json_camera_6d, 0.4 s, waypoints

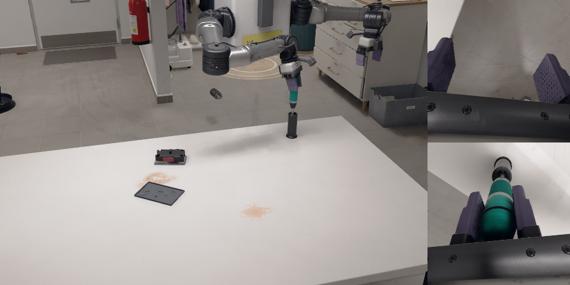R 328 -229 1975, 25 91 33, -49 41 -76, 32. L 664 -353 2097, 2 89 46, 81 -28 51, 94. Base. Camera 948, -2 -89 -46
{"right": {"position": [0.328, -0.229, 1.975], "rotation": [0.834, -0.022, -0.552, -0.495, 0.414, -0.764], "gripper": 0.032}, "left": {"position": [0.664, -0.353, 2.097], "rotation": [-0.581, -0.363, 0.728, 0.814, -0.283, 0.508], "gripper": 0.094}, "base": [0.000, 0.000, 0.000]}

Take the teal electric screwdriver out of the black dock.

{"right": {"position": [0.334, -0.305, 1.925], "rotation": [0.821, -0.011, -0.570, -0.517, 0.408, -0.753], "gripper": 0.000}, "left": {"position": [0.664, -0.353, 2.097], "rotation": [-0.581, -0.363, 0.728, 0.814, -0.283, 0.508], "gripper": 0.094}, "base": [0.000, 0.000, 0.000]}
